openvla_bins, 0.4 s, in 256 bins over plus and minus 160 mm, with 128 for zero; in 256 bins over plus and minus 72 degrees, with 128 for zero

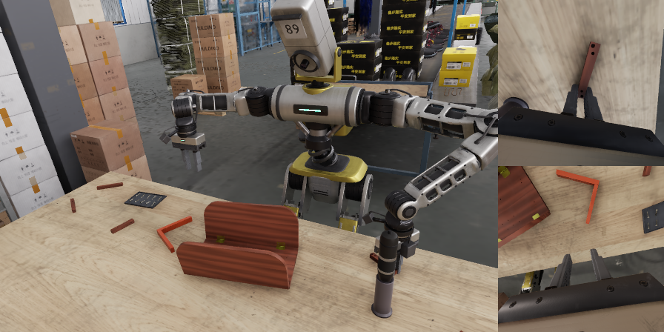R -193 2 1164, 10 90 43, -85 -15 50, 36. L 395 284 918, 9 90 43, 88 -28 39, 13. Base. Camera 1462, -10 -90 -43

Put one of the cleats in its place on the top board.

142 129 119 124 132 121 83 127 114 121 128 128 128 0 128 128 128
